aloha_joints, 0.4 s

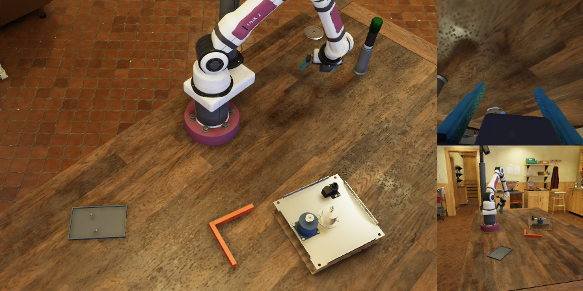R joints -55 35 117 44 46 41, 105 370 835, -41 34 -85, -71 -70 6, 80. Camera 673 -657 1880, -42 44 -79, 70 71 2
[-0.954, 0.619, 2.049, 0.769, 0.798, 0.715, 1.00]

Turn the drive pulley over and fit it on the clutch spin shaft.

[-1.143, 0.760, 1.874, 0.973, 0.801, 0.685, 1.00]
